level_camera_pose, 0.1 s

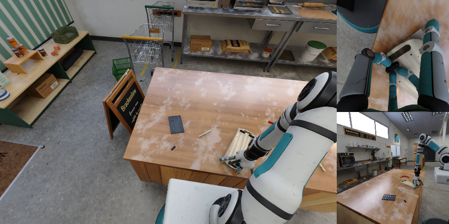R 417 883 295, 0 100 0, 60 0 80, 20, tips 0 -20 133, 101 -33 139, 11 14 133, -10 14 132, -94 -30 143. Base. Camera 900, 0 78 62, 100 0 0
R604721324500600500560500580020t500500500i500500500m500500500r500500500l500500500 B500500500

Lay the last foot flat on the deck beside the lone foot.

R604721324500600500560500580027t500499500i509496492m502502500r497505501l486495491
